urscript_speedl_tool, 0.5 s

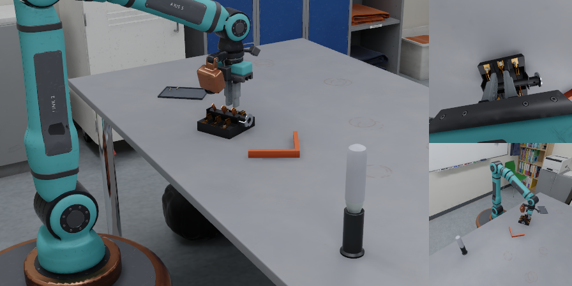R 28 696 1904, -1 100 1, 78 1 -62, 14. Base. Camera 764, -1 40 92, 100 3 0

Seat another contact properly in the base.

speedl(in_tool([0.001, 0.004, 0.000, 0.01, 0.00, 0.00]), a=5)
rq_move(226)
set_base([0.000, 0.000, 0.000])
